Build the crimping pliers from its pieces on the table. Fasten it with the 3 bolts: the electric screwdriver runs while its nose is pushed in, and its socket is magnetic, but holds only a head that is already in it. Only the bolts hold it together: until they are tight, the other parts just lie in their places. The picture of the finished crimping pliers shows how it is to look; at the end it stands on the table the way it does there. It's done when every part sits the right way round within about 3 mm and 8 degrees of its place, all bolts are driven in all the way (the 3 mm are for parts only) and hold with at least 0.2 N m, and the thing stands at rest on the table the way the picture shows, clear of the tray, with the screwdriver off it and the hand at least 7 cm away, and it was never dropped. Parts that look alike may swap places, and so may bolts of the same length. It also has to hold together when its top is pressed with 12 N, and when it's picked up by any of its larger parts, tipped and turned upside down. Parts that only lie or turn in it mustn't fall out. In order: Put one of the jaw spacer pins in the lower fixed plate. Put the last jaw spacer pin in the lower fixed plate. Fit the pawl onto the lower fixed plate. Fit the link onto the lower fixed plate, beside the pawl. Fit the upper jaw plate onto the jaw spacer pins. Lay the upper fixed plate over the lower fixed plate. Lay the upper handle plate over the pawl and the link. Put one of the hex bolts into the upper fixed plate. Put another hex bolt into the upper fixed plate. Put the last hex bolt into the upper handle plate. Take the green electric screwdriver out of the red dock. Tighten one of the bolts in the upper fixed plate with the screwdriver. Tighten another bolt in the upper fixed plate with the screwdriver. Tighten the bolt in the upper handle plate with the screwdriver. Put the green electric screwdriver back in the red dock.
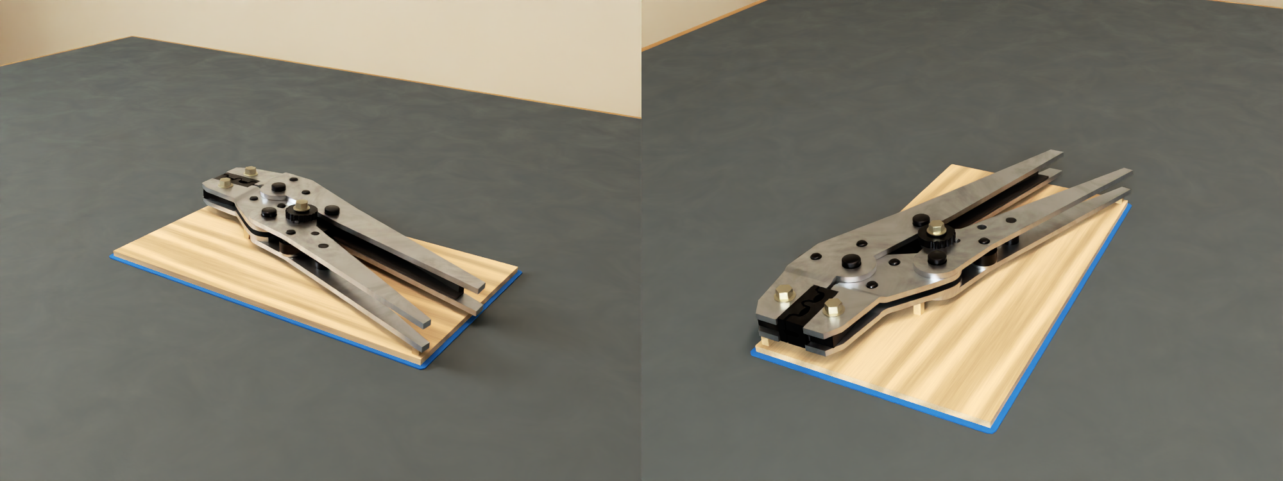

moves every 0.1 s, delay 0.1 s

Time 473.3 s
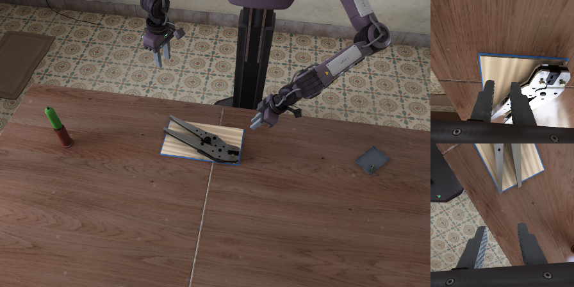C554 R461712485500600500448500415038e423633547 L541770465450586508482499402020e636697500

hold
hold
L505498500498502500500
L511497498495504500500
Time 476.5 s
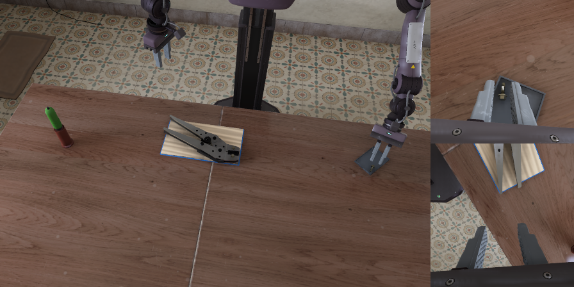C554 R461712485500600500448500415038e423633547 L653782431473578444417510555020e670674526

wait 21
L500500501
L500502501
L500506501
L500511501500501500500
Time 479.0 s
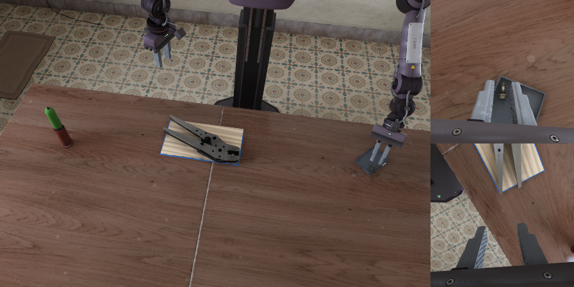C554 R461711485500600500448500415038e423633547 L653783431473578444417510555020e669675526

L500514501
L500513501
L500510501
L500506501
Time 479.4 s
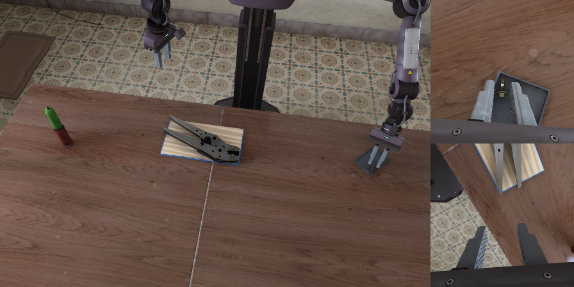C554 R461712485500600500448500415038e423633547 L654789431472578445418510556020e667680524

L500504501
L500502502
hold
hold
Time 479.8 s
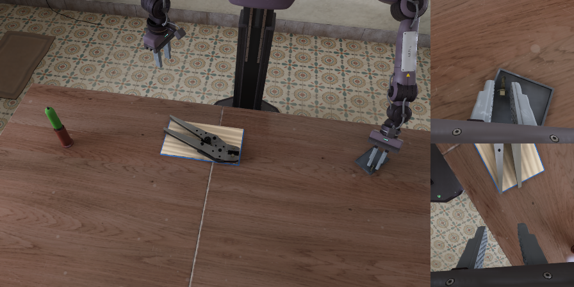C554 R461711485500600500448500415038e423633547 L654791431472578445418510556020e666681523

L500499500500500500480
hold
L499499501
hold
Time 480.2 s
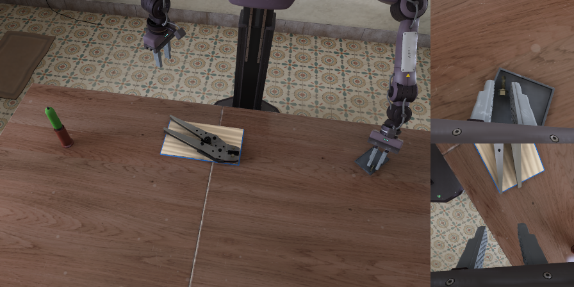C554 R461711485500600500448500415038e423633547 L654791431472578445418510556014e666681523

hold
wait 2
L500498501
L500497501
L500492500
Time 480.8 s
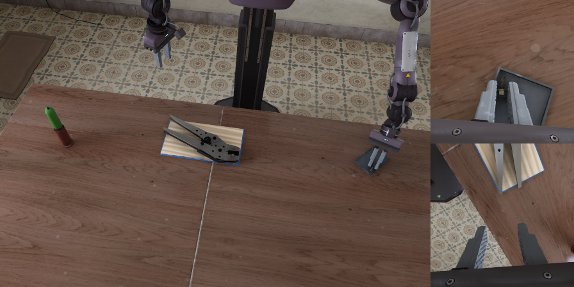C554 R461711485500600500448500415038e423633547 L654791431472579445418510556014e667680523

L500486500
L500483501
L498482500
L498483500
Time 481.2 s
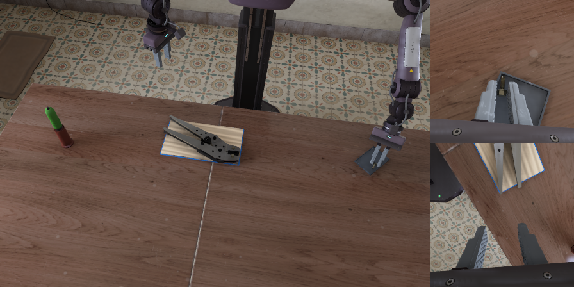C554 R461711485500600500448500415038e423633547 L654784431472578445418510556014e669676525

L499487501
L500493502
hold
hold
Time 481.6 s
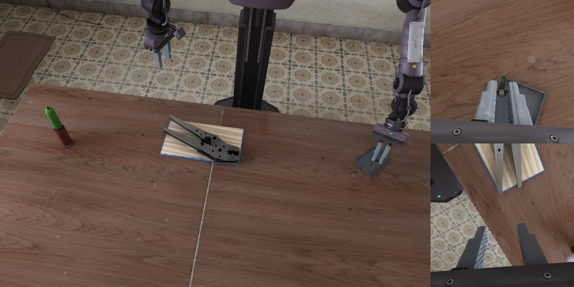C554 R461711485500600500448500415038e423633547 L654781431472579445418510556014e670674526

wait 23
L497497501
L493495502502498502500
L485491503504495505500
L473487506507493507500
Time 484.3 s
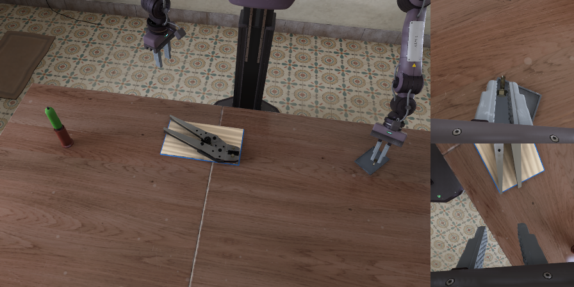C554 R461711485500600500448500415038e423633547 L650779432471579446415505553014e670673527

L462482508509490509500
L454479509511488511500
L450477510512487512500
L450477510512487513500
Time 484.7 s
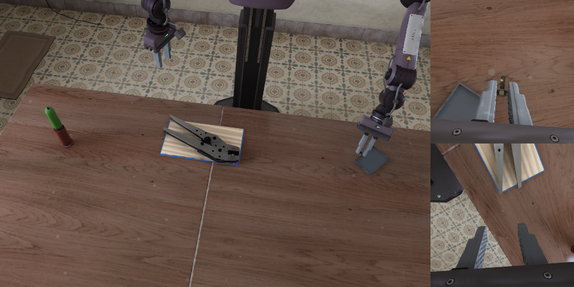C554 R461712485500600500448500415038e423633547 L631771435467582454408484536014e671670528

L451478509513487512500
L450478508514486511500
L448480507514486511500
L446486508514485511500e490509481
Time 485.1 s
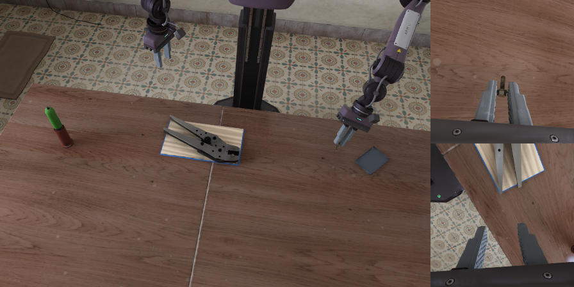C554 R461712485500600500448500415038e423633547 L609762439461584463408462511014e670671525

L445490509515485511500
L446494510515485511500
L445497510516484510500
L445499510516484509500
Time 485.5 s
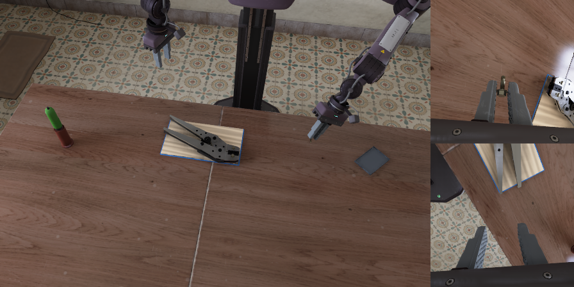C554 R461712485500600500448500415038e423633547 L585759443455585473417449478014e663677515

L446500509516484509500
L447501509517484509500
L448500510518484508500
L448498509517485507500
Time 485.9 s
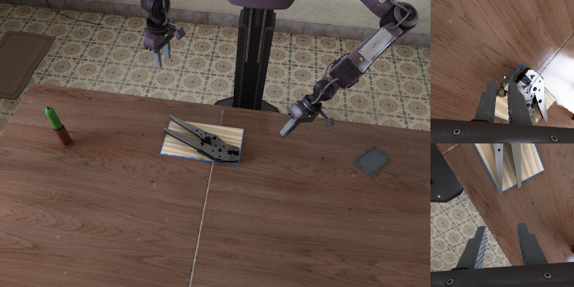C554 R461712485500600500448500415038e423633547 L561759447449585484433449446014e652686506

L446500509517485507500e465516478
L446504509518484506500
L446507510518485506500
L447508510518485505500
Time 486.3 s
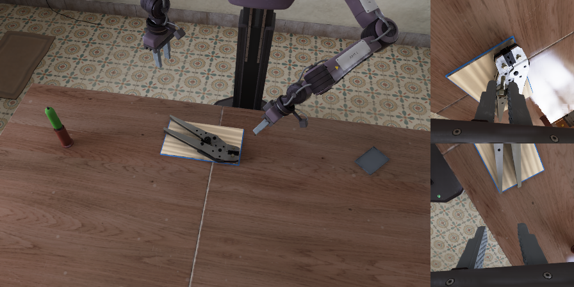C554 R461712485500600500448500415038e423633547 L536761451444582495453463420014e636694498

L448509509518485505500
L449510508518485504500
L451511508518486503500
L454511509516487503500
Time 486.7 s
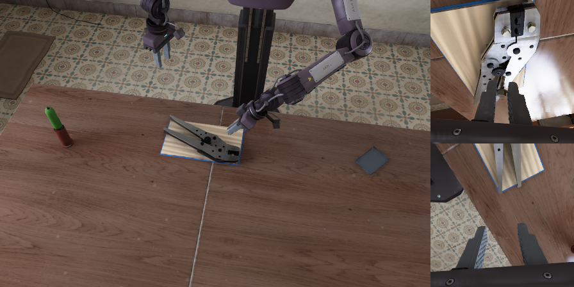C554 R461712485500600500448500415038e423633547 L510767455439579506477489403014e615701494

L462512509514489503500
L473513506510492502500
L485514504506495501500
L494515503
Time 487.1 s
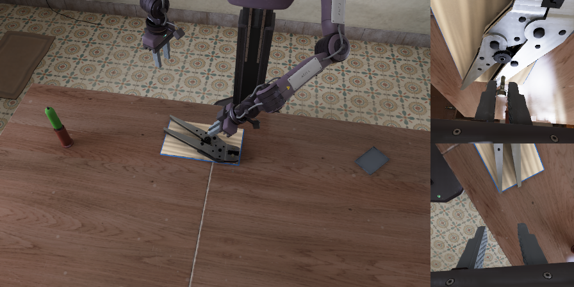C554 R461712485500600500448500415038e423633547 L499772457436576510487502401014e602704495

L499513501
L500508500500500500500
L500503501
L501500501
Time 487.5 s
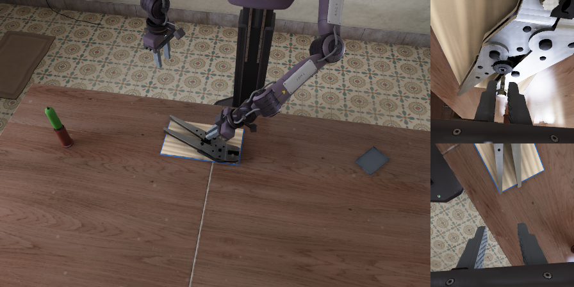C554 R461712485500600500448500414038e423633547 L499777457436576510488503401014e599704495

hold
hold
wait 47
L500500501
hold
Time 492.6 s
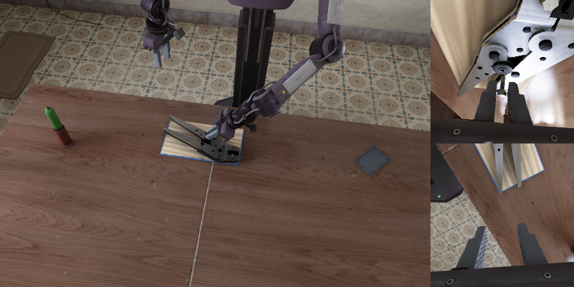C554 R461712485500600500448500415038e423633547 L499777457436576510488503401014e599704495

L500501502
L501502503
L501503503
L501502502
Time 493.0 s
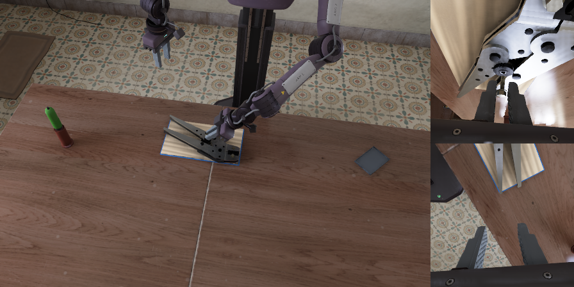C554 R461712485500600500448500415038e423633547 L498778457436576510488503401014e599705496

L501501502
hold
L502500501
hold
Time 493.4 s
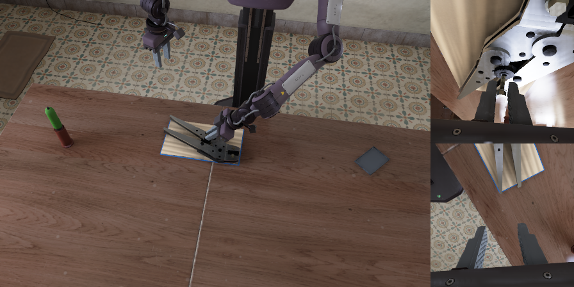C554 R461712485500600500448500415038e423633547 L498779458436576510488503401014e599705496

L501501500
hold
L501501501
L501502501
hold
L501499501
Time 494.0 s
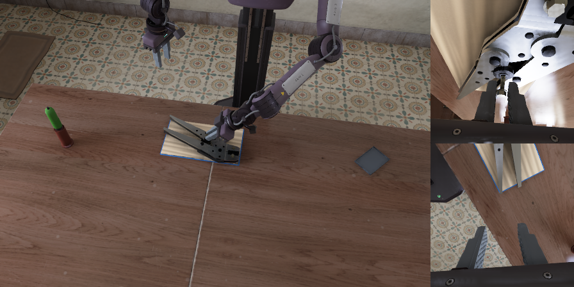C554 R461712485500600500448500415038e423633547 L498779457436576510488503401014e598705496

hold
hold
hold
hold
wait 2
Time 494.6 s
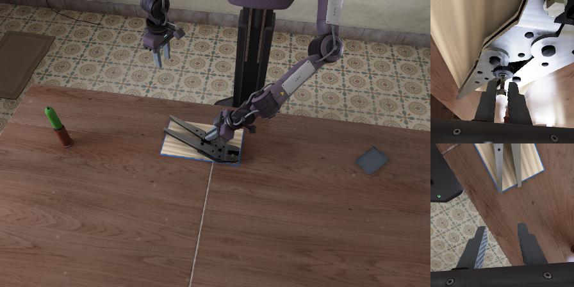C554 R461712485500600500448500415038e423633547 L498779457436576510488503401014e598705496

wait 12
L502500501
L503502502
hold
L503503502
hold
hold
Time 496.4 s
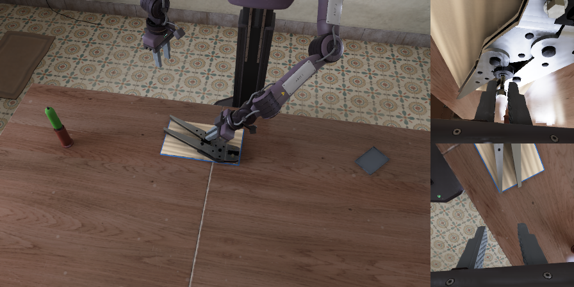C554 R461712485500600500448500415038e423633547 L498779457435576510488502401014e599705496

L502503502
L501502502
hold
L501502501
hold
L502502500
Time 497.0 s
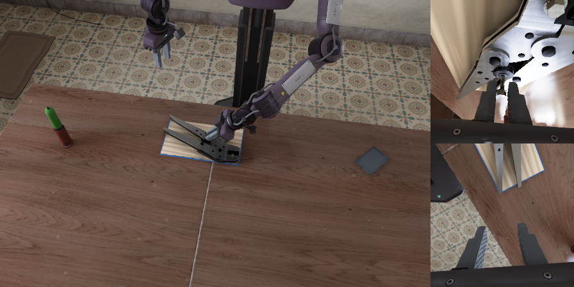C554 R461712485500600500448500415038e423633547 L498779457436576510487503401014e598705496

hold
L503501501
hold
L503502502
hold
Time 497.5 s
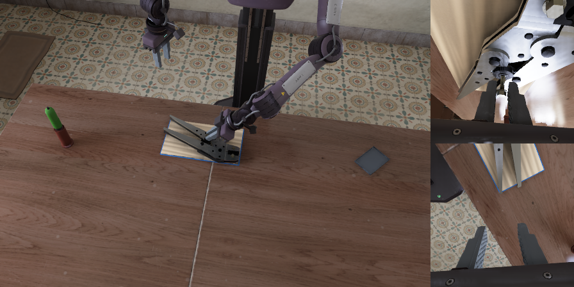C554 R461712485500600500448500415038e423633547 L499779457436576510488503401014e599705496

L503502503
L502502502
hold
hold
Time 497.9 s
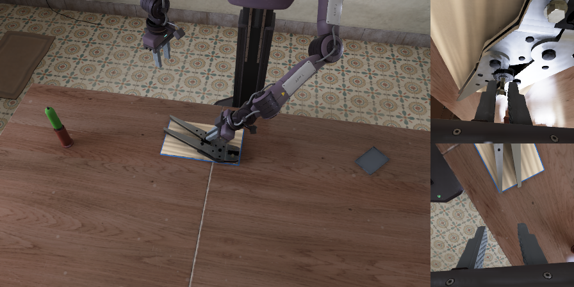C554 R461712485500600500448500415038e423633547 L499780457436576510488503401014e599705496

hold
L501499501
hold
Le493505505
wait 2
